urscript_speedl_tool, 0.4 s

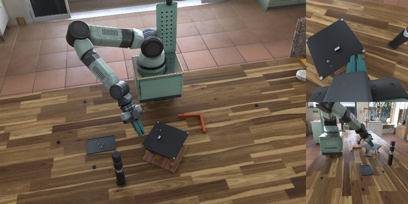R -87 1058 878, 41 76 -51, -77 -1 -63, 6. Camera 1213, -2 70 71, 100 3 0

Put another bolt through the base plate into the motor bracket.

speedl(in_tool([0.057, -0.178, -0.036, 0.80, 0.45, -0.76]), a=5)
rq_move(254)
